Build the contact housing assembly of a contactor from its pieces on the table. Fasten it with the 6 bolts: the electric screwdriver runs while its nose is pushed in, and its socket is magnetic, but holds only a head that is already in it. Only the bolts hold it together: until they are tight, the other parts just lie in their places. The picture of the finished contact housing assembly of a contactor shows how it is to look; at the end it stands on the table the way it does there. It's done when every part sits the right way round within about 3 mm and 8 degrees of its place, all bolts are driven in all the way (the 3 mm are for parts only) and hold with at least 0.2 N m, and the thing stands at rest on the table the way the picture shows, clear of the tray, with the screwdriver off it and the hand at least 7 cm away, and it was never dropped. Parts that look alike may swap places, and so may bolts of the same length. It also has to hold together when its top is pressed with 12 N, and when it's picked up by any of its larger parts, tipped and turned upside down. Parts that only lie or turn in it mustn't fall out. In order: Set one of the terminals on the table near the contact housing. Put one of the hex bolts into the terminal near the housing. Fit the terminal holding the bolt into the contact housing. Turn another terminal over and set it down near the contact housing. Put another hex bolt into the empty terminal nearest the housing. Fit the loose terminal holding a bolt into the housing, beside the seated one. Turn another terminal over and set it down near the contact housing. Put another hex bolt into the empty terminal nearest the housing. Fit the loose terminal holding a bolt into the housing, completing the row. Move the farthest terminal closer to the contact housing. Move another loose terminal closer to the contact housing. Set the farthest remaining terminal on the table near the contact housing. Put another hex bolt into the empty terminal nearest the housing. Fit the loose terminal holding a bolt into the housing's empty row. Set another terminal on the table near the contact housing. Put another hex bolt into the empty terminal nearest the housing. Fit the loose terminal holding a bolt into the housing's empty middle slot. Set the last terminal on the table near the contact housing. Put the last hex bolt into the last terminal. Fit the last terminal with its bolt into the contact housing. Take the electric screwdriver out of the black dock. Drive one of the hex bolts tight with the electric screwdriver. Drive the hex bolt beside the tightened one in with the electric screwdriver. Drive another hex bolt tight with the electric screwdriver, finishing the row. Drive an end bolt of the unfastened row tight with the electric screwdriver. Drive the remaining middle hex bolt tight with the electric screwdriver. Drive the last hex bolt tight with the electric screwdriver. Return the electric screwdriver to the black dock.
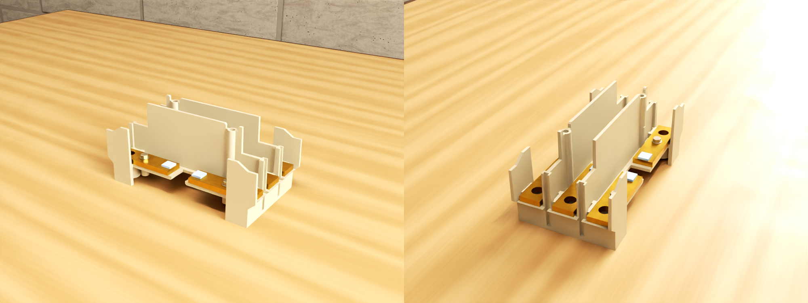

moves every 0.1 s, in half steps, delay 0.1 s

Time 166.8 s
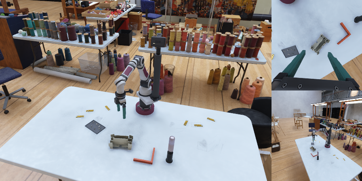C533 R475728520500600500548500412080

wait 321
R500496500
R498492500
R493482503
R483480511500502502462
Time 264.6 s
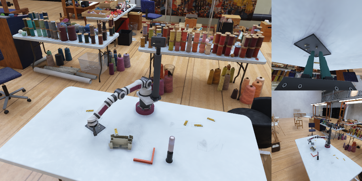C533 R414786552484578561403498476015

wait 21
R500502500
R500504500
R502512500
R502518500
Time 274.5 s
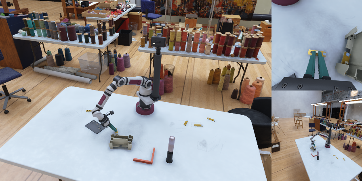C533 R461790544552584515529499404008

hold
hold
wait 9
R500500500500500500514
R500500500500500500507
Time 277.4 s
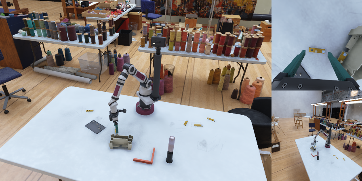C533 R461786544502600502526501404080

R500508500
R500504500500500500500
hold
R500500500
hold
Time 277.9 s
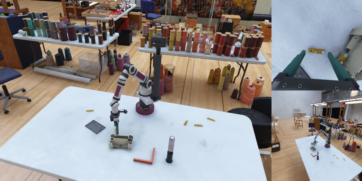C533 R461788544500600500526500403080

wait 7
R500502500
R500506500
R498512500500502500500
R498522500500504500500
R498526500500504500500
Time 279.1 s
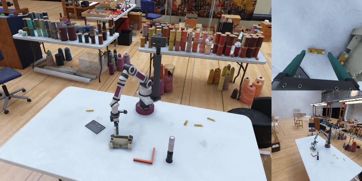C533 R461789544500600500526500403080

R498522500
R498512502
R500506502
hold
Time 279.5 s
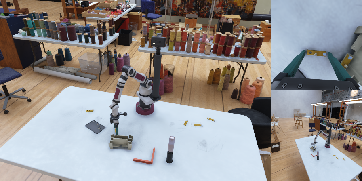C533 R460793544500600501524500403080

hold
R500500500500500500480
hold
hold
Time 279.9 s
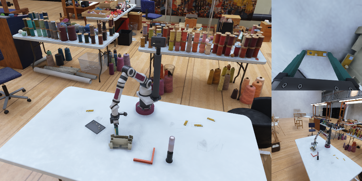C533 R460794544500600500524500403079

hold
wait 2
R500500500498500500490
hold
hold
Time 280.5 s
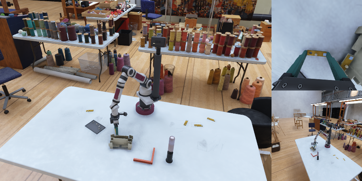C533 R460793544501600500524500403067

R500500500
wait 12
R498496500
R498492500
R498478498500498500500
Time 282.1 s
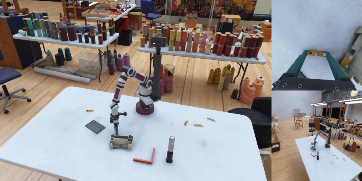C533 R460793544501600500524500403067

R499460494502494500500
R497438483502480500500
R496422469500466500500
R494418452500450500500
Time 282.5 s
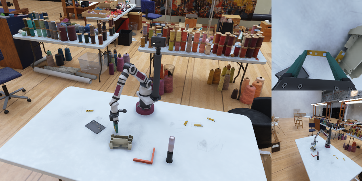C533 R460781540500600500536500407067

R493420437500436500500
R495428427502422500500
R498438420500412500500
R505462415500408498500
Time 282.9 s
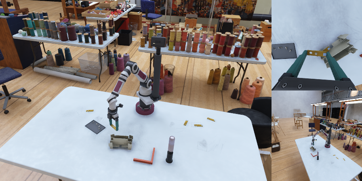C533 R459766527500600501578501437067

R511486417498408498500
R512512433498424500500
R510528453498446502500
R507530475498468500500
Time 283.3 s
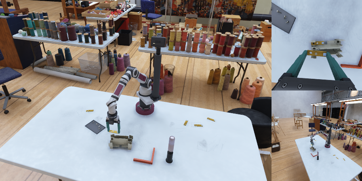C533 R461766514500600502598500482067

R504520491498486500500
R500510498
hold
hold
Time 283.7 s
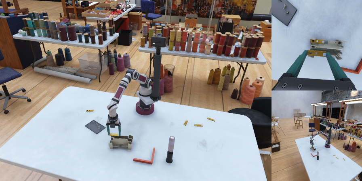C533 R461769512500600501600500492067

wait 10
R500502498
R500504498
R500508498
R500514500500498500500
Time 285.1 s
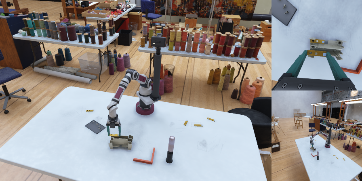C533 R461770512500600501600500492067

R498520500
R498524500
R500524502
R500520502498500500500
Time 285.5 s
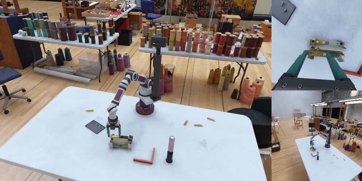C533 R461775512500600501600500493067

R500518502
R500518502
R500520502
R500524502
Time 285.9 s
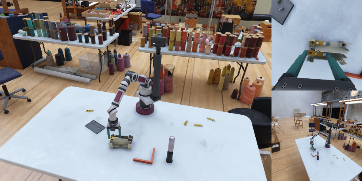C533 R461778512500600500600500493067

R500528502
R500530502
R500526502
R500520500
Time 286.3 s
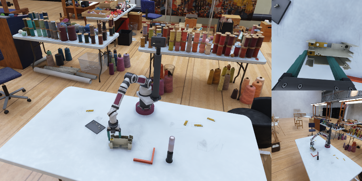C533 R461785513500600500600500493067

R500512500
R500508500
R500506498
hold
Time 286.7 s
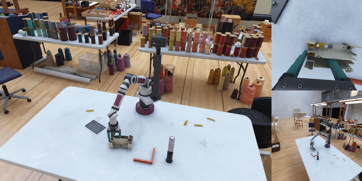C533 R461787513500600500600500493067

R501504496
hold
R500500498
hold
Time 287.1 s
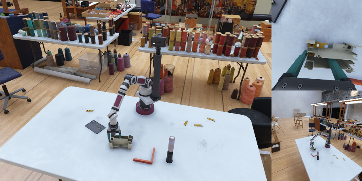C533 R461787512500600500600500493067

hold
hold
hold
hold
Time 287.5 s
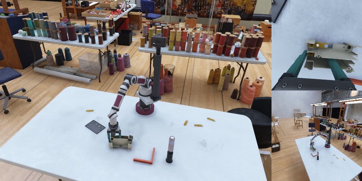C533 R461787512500600500600500493067

hold
hold
hold
hold
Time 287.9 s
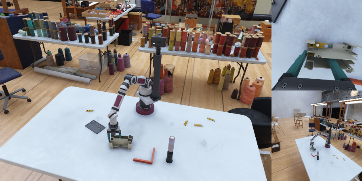C533 R461787512500600500600500493067

hold
hold
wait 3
R500500500
hold
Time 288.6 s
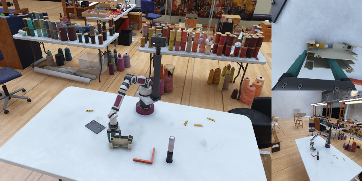C533 R461787512500600500600500493067

R500500502502500500500
R500502502
hold
R502504500
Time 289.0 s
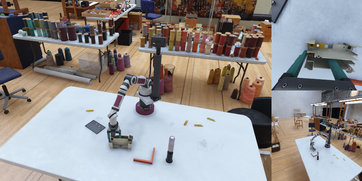C533 R461787512500600501600500493067

hold
R500502500
hold
hold
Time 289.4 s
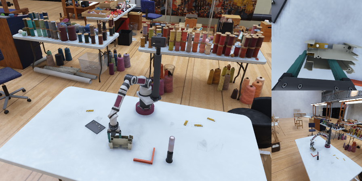C533 R461788512500600501600500493067

hold
hold
hold
hold
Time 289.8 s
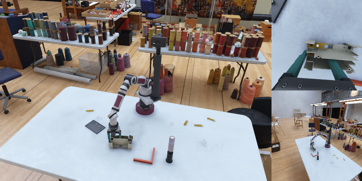C533 R461788512500600501600500493067

hold
hold
hold
hold
hold
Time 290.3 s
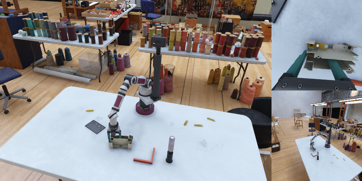C533 R461788512500600501600500493067

hold
hold
hold
hold
hold
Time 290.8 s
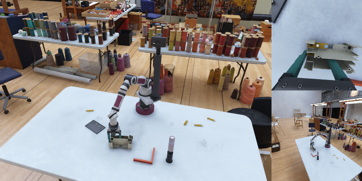C533 R461788512500600501600500493067

hold
hold
hold
hold
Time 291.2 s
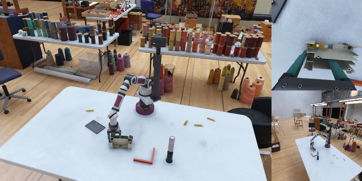C533 R461788512500600501600500493067

hold
hold
hold
hold
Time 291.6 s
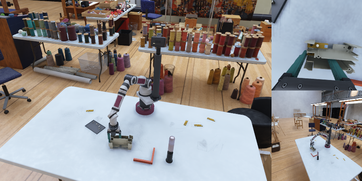C533 R461788512500600501600500493067

hold
hold
hold
hold
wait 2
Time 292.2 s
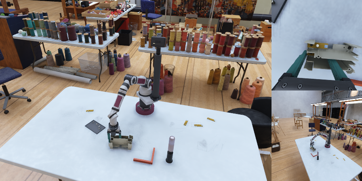C533 R461788512500600501600500493067

hold
hold
hold
hold
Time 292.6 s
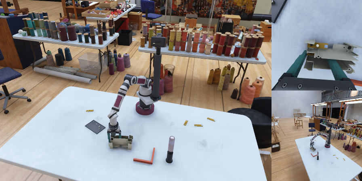C533 R461788512500600501600500493067

hold
hold
hold
hold
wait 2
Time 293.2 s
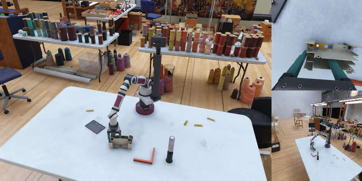C533 R461788512500600501600500493067

hold
hold
hold
hold
hold
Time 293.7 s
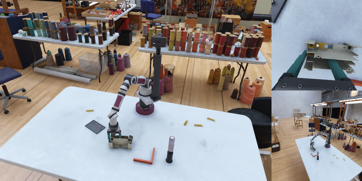C533 R461788512500600501600500493067

hold
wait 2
R500500500500500500514
R500500500500500500508
hold
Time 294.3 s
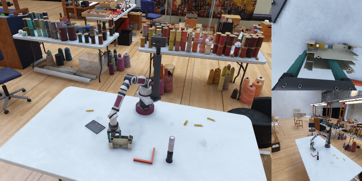C533 R461788512500600501600500493070

hold
hold
R500498500
R500494500
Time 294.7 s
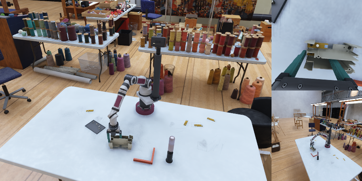C533 R461788512500600501600500493075

R500478500
R500462500
R500446500
R500438502
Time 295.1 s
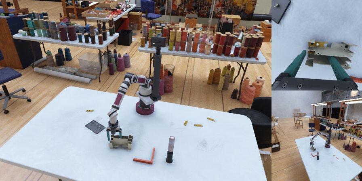C533 R461781512500600501600500493075

R495436505502500500500
R487438512504498501505
R472452527509496504500
R452470545517494506500
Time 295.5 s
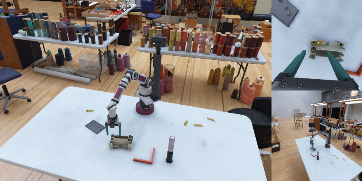C533 R459769514499600502600501494080

R434486564523492507500
R423496574527492508500
R420504582531492508500
R419508583531492508500
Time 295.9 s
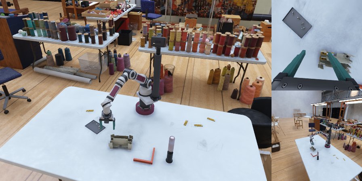C533 R446766527494598518600506499080

R421510586531494508500
R423510588531494506500
R426510591532494505500
R430510594532496505500
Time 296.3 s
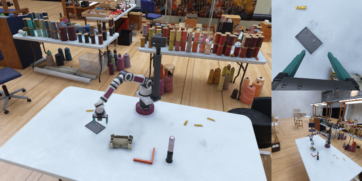C533 R428768548489591540599510506080

R431512596532498505500
R433514598532498505500
R437516599532498503500
R437520597531498500500
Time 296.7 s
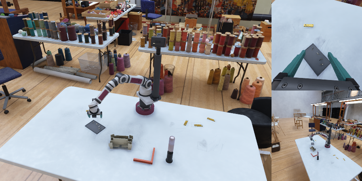C533 R416770565487582556599510509080

R439522598531500500500
R443524599531502500500
R449524600531502498500
R451526598531502498500
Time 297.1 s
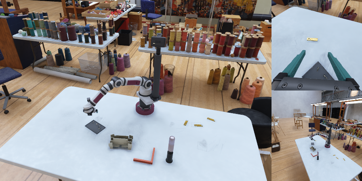C533 R404773585488569571599507510080

R454528597529502498500
R456532593527504497500
R465536579523504499500
R478540559516502499500
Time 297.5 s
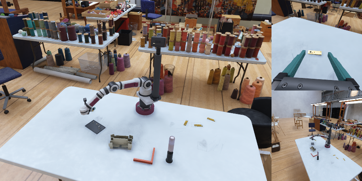C533 R394780606493553584600502507080

R487532534510500500500
R495520515
R498510502
hold
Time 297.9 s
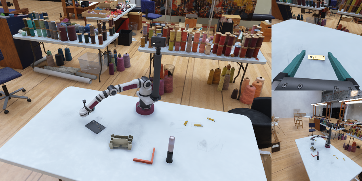C533 R393784611494549587600502507080

hold
R500500500
hold
hold
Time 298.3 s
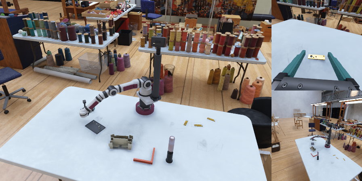C533 R393784611493549587600502507080

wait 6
R500502500
R502506500
R502510498
R502518498
R500524500
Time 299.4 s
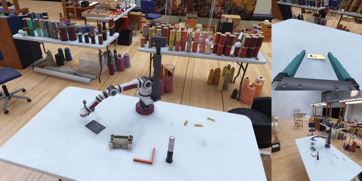C533 R393786611493549587600502507080

R500520500
R500516500
hold
hold
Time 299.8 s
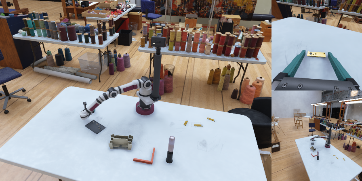C533 R393789611493549587600502507080

hold
hold
R500502500500502500482
hold
R500500500
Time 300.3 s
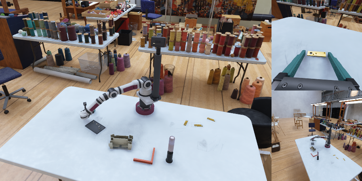C533 R393790611493549587600502507080

hold
hold
hold
R500500500500500500492
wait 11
R500498500
R500496500
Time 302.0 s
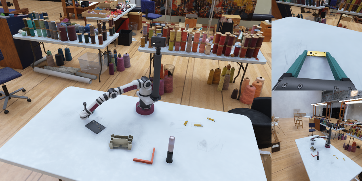C533 R393790611494549587600502506067

R500490498
R507476495499506506500
R517464487495514515500
R539462471491532533500
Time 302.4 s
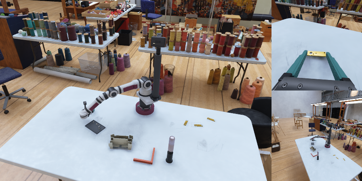C533 R394786609495551586600507502067

R558468457489550551500
R576476448489566563500
R585482442490576567500
R589486443494582568500
